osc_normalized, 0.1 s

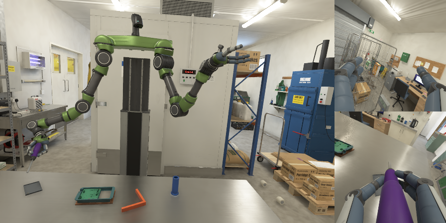R 393 -541 938, 87 22 -43, 40 -84 37, 18, tips 0 -18 145, 12 18 146, -12 17 146. L 565 603 1589, 59 77 23, 73 -64 25, 118, tips 0 68 145, 12 -67 146, -12 -67 147. Base. Camera 1471 210 1433, -98 4 -17, 3 100 6

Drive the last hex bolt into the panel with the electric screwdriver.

[0.008, 0.040, -0.037, 0.128, -0.006, -0.119, 0.94, 0.000, 0.000, 0.000, 0.000, 0.000, 0.000, 0.000, 0.000, 0.000, 0.000, 0.000, 0.000, 0.000, 0.000, 0.000, -0.87, 0.000, 0.000, 0.000, 0.000, 0.000, 0.000, 0.000, 0.000, 0.000, 0.000, 0.000, 0.000]
